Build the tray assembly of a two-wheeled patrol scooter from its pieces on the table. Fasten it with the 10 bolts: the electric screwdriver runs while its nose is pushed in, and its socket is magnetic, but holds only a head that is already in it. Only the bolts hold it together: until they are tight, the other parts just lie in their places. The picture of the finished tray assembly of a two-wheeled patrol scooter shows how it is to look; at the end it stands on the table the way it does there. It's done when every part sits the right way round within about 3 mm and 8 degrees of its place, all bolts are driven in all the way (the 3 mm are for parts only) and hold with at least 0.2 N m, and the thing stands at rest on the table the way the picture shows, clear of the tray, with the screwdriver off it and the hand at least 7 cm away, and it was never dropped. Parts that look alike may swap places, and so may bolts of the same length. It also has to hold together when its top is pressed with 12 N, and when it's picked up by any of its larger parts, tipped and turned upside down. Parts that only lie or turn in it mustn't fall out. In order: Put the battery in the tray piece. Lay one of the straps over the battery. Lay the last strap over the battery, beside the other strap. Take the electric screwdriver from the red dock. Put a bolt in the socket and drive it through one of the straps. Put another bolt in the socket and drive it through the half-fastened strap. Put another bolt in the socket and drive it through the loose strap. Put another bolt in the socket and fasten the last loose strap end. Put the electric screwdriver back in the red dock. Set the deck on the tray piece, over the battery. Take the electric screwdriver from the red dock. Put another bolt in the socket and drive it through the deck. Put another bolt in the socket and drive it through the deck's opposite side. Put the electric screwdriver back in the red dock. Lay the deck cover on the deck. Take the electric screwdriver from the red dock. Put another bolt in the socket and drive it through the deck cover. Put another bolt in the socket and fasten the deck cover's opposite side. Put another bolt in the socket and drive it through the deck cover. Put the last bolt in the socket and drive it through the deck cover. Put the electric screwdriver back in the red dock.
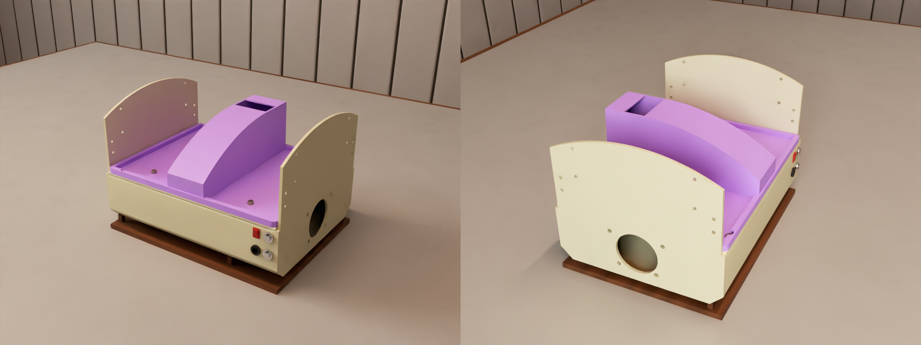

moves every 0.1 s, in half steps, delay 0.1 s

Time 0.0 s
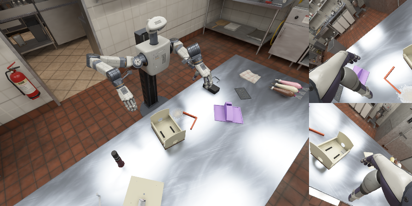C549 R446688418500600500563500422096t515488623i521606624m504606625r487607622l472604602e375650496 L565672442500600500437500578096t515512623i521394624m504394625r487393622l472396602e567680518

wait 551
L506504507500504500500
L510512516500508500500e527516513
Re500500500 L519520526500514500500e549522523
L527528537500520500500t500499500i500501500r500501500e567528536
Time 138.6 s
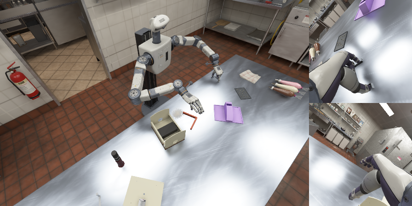C549 R560711416532582452546442432096t515491624i521601626m504602625r488603622l472602604e451697442 L644764558500600500455500589049t515497625i515409625m506456566r490460559l479460553e602707655

hold
Lm500499498r499499499
Ll500499499
Lr499499499
Lr500498499
Ri499502499m500493500r499499500
Rt500499500i497503499m500471494r499481499l501492503
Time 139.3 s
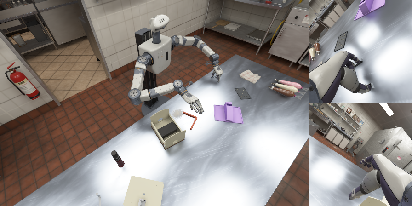C549 R560711416532582452546442432096t515491624i521601626m504602625r488603622l472602604e451697442 L644764558500600500455500589050t515497625i515409625m506455563r490457556l478458551e602707655

Rt500498499i495504498m501449473r500450485l504465504
Rt500497499i495505498m502452456r502443460l507441484
Rm503473461r503460449l506448458
Rm502492479r502486461l503475455
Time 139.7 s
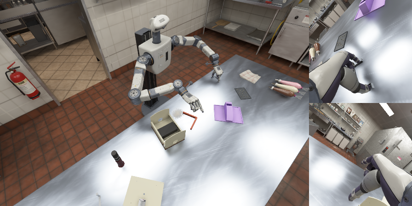C549 R560711416532582452546442432071t515489623i516603625m506547591r489546595l477552600e451697442 L644764558500600500455500589050t515497625i515409625m506455563r490457556l478458551e602707655

Rm500498493l500496474
Rm500499494l500501490
Rr500500498l501500496
hold
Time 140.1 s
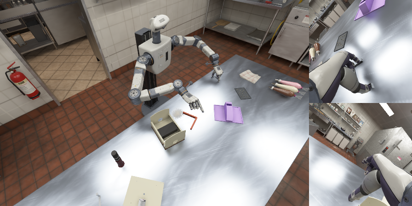C549 R560711416532582452546442432072t515488623i515605624m506544576r490540567l478539562e451697442 L644764558500600500455500589050t515497625i515409625m506455563r490457556l478458551e602707655

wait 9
R501500503500498500500
R505500509499494502500 L500498500
R509498518500488504500 L500494500499500497500
R519496531500480509500 L502484501
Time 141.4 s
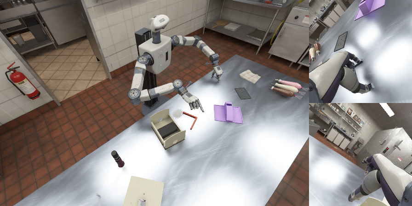C549 R561711416533582453548442434072t515488623i515605624m506544574r490540566l479539560e451697442 L644764558500600500455500589050t515497625i515409625m506455563r490457556l478458551e602707655

R525494545501472512500 L500474500
R533496557502464514500 L498464495501502498500
R538494564501456516500t500501500i500499500 L494460490499504493500
R541492568502452519500 L485456480499508484500
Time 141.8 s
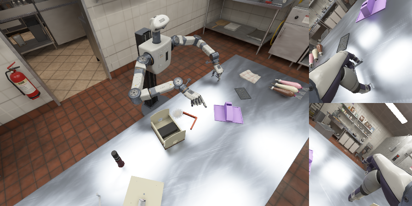C549 R566710426534585460565448445072t515488623i515605624m506544574r490540566l479539560e452695442 L644759557501600500455501589050t515497625i515409625m506455563r490457556l478458551e603705656

R538490569501452521500e525472494 L476458467498514477500
R539490572501450521500 L465462453496520467500
R543488573502450519500 L458468443494524457500
R544488571502450519500 L452476433494528451500t501484500
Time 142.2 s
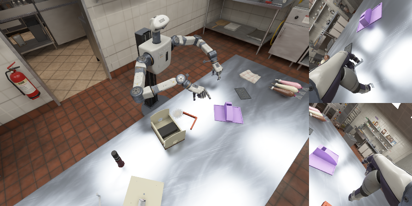C549 R575708442533590473587460472070t515489623i515604624m506544574r490540566l479539560e458690441 L639750551519598497465510593050t515497625i515409625m506455563r490457556l478458551e603705655

R545488570502450519500t500501501i500499501 L450480428493530448500
R545490568502452519500 L446482431492530447500
R547492569501450521500 L444482432492530446500
R546494570501450521500 L446482431492530446500
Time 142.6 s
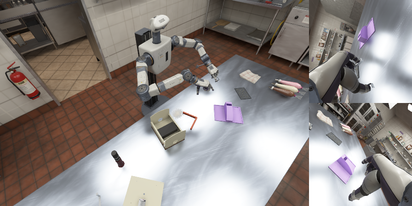C549 R584706457528595485596473506069t515489623i515604624m506544574r490540566l479539560e470686441 L630745535552584484492523597050t516497625i515409625m506455563r490457556l478458551e604714649

R546494572502450519500t500501500e584482519 L450484428492530446500
R545496574502450519500 L452484429492530446500e493544455
R545498574502452519500i500499500 L453486431494530446500
R542498571501454521500e594488540 L455488432493530448500
